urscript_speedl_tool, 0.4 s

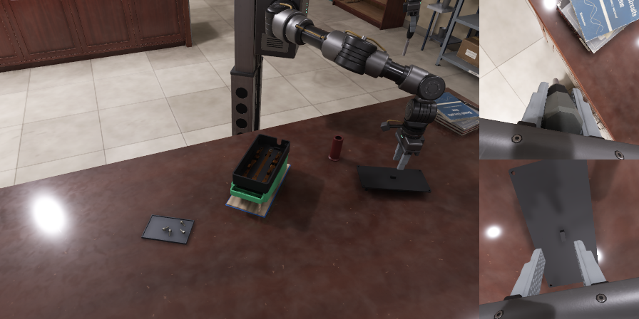R 555 807 954, -4 100 1, 6 -1 100, 40. L 796 591 1651, 21 97 -10, -41 0 -91, 29. Base. Camera 922, 0 64 77, 100 0 0

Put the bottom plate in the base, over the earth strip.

speedl(in_tool([-0.002, -0.004, 0.011, 0.00, 0.00, 0.01]), a=5) # right
rq_move(162) # right
speedl(in_tool([0.000, 0.000, 0.000, 0.00, 0.00, 0.00]), a=5) # left
rq_move(255) # left
set_base([0.000, 0.000, 0.000])
